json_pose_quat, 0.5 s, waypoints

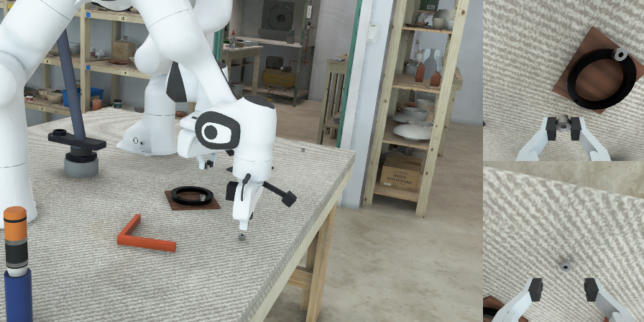R 605 -173 55, -1 0 -100, 17 -99 0, 50. L 396 49 93, 0 0 -100, -36 -93 0, 16. Camera 952 -1217 528, -32 90 -29, 93 36 9
{"right": {"position": [0.605, -0.173, 0.055], "rotation": [0.001, -0.996, -0.084, 0.003], "gripper": 0.050}, "left": {"position": [0.396, 0.049, 0.093], "rotation": [0.001, -0.983, 0.183, 0.000], "gripper": 0.016}}

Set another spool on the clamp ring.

{"right": {"position": [0.605, -0.172, 0.055]}, "left": {"position": [0.368, 0.035, 0.047], "rotation": [-0.003, -0.980, 0.201, 0.002], "gripper": 0.013}}
